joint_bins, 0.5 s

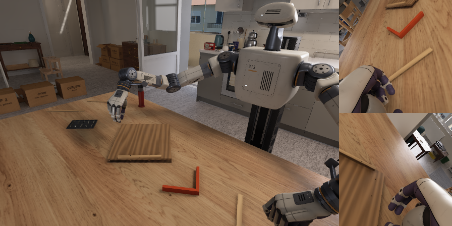R joints 53 45 -23 68 65 -74 -29, 683 -416 122, 8 -4 -100, 88 48 5, 19, tips 15 30 125, 23 64 125, 7 64 125, -10 41 66, -21 39 59. L joints 57 41 -39 60 87 -81 -60, 648 331 63, 0 0 -100, -43 90 0, 15, tips 17 -25 106, 17 -68 108, 6 -43 74, -10 -40 66, -21 -39 60. Torso joints 604. Base. Camera 1122 359 564, -64 -63 -43, -71 71 1

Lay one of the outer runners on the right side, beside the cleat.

128 128 127 129 127 128 129 51 128 128 128 128 128 128 128 128 128 128 128 128 128 128 128 128 128 128 126 129 128 126 41 128 128 128 128 128 128 128 128 128 128 128 128 128 128 128 128 128 132 125
